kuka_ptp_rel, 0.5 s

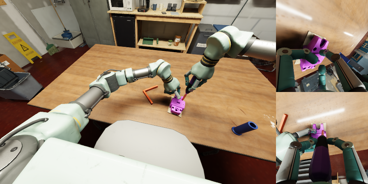R joints 106 40 -102 101 -111 102 -18, 505 -199 179, 1 2 -100, -70 -72 -2, 30, tips 0 -23 147, 20 12 147, -20 11 146. L joints 69 7 -74 80 -120 76 5, 516 -160 73, 0 -60 -80, 76 -52 39, 9, tips 0 0 146, 17 -9 108, -16 -9 108. Torso joints 290. Base. Camera 101 15 559, 61 14 -78, 22 -98 0

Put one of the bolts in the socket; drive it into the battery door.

R: PTP_REL {A1 -0.94, A2 -0.02, A3 -0.10, A4 0.05, A5 -0.48, A6 -0.79, A7 0.47}
R: GRIP(27.8)
L: GRIP(9.8)
